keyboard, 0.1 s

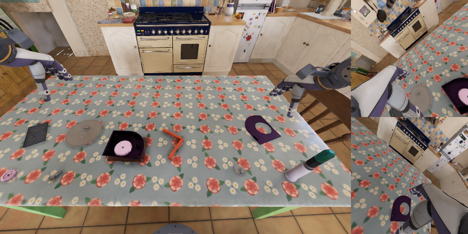R 389 326 378, 0 100 0, 0 0 100, 96, tips 15 -12 123, 21 106 124, 4 106 125, -13 107 122, -28 104 102. L -390 257 380, 0 100 -1, 0 -1 -100, 96, tips 15 12 123, 21 -106 124, 4 -106 125, -13 -107 122, -28 -104 102. Base. Camera 1379, 0 73 69, 100 0 0

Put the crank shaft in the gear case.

B 0 24 0.0
